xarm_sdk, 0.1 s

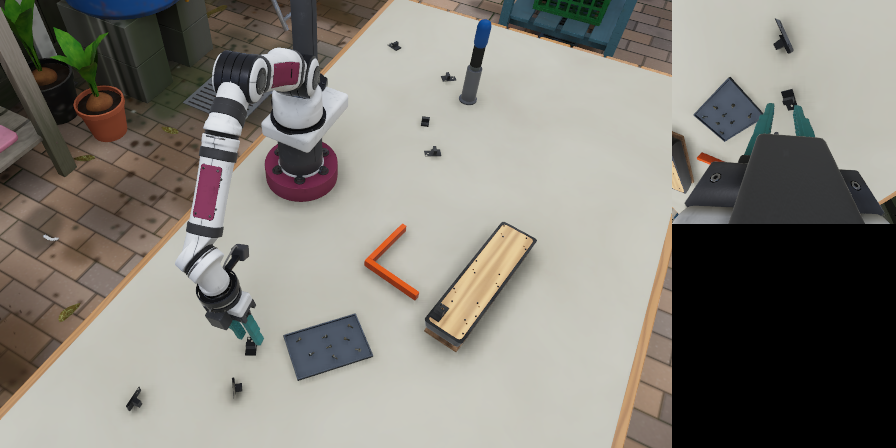R 154 -432 810, 17 10 -98, -98 -9 -18, 28. Camera 539 -804 1764, -31 55 -78, 87 49 1
arm.set_servo_cartesian([153.5, -432.3, 809.8, -169.7, 4.8, -84.0])
arm.set_gripper_position(298)

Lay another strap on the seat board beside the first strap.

arm.set_servo_cartesian([155.0, -431.1, 800.8, -176.4, 0.8, -68.6])
